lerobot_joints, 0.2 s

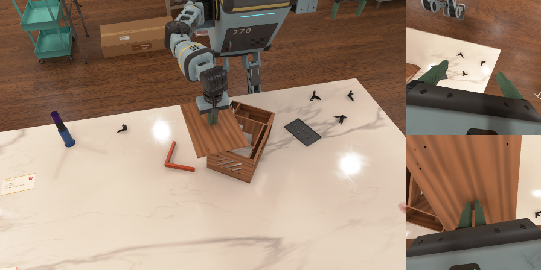R joints 128 32 -101 53 -79 92 16, 655 -325 234, 0 0 -100, 8 -100 0, 7. L joints 41 121 18 126 134 -96 39, 297 360 400, 0 0 -100, 0 100 0, 110. Torso joints 403. Base. Camera 1422 -511 1082, -63 12 -76, 20 98 -1
{"right_j1.pos": 128.1, "right_j2.pos": 31.9, "right_j3.pos": -100.9, "right_j4.pos": 52.8, "right_j5.pos": -79.3, "right_j6.pos": 92.0, "right_j7.pos": 15.8, "right_grip.pos": 7, "left_j1.pos": 41.5, "left_j2.pos": 120.6, "left_j3.pos": 17.6, "left_j4.pos": 125.7, "left_j5.pos": 133.7, "left_j6.pos": -96.3, "left_j7.pos": 39.2, "left_grip.pos": 100, "t1.pos": 403.1, "forward.pos": 0.0, "left.pos": 0.0, "turn_left.pos": 0.0}

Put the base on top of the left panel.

{"right_j1.pos": 130.5, "right_j2.pos": 31.4, "right_j3.pos": -103.6, "right_j4.pos": 53.8, "right_j5.pos": -76.9, "right_j6.pos": 91.4, "right_j7.pos": 7.9, "right_grip.pos": 0, "left_j1.pos": 42.4, "left_j2.pos": 121.0, "left_j3.pos": 18.2, "left_j4.pos": 124.9, "left_j5.pos": 134.5, "left_j6.pos": -97.2, "left_j7.pos": 38.9, "left_grip.pos": 100, "t1.pos": 396.6, "forward.pos": 0.1, "left.pos": -0.1, "turn_left.pos": 0.0}
